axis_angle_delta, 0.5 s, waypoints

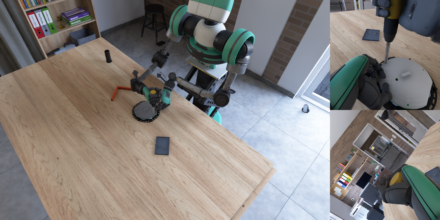R 457 50 964, -64 76 11, 77 64 8, 0, tips 36 64 103, 20 35 71, 6 34 70, -9 31 65, -22 30 62. L 454 -41 780, 58 -33 -74, -50 -86 -1, 3, tips 17 -34 106, 18 -60 108, 6 -44 74, -10 -40 66, -21 -39 60. Base. Camera 1036 639 1774, -46 -47 -75, -72 69 1

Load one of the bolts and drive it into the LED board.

right position: 0.3 0.0 -0.4; rotation: 0.39 0.92 0.03 1.8; thumb: -0.2 0.3 -0.1; index: 0.2 0.9 -1.4; middle: 0.0 1.0 -1.1; ring: -0.1 1.3 -1.3; little: 0.0 1.1 -1.5
left position: 0.0 0.0 0.0; gripper: 0.4; thumb: 0.0 -0.1 0.0; index: 0.0 0.1 0.0; middle: 0.0 0.0 0.0; ring: 0.0 0.0 0.0; little: 0.0 0.0 0.0
base: 0.0 0.0 0.0
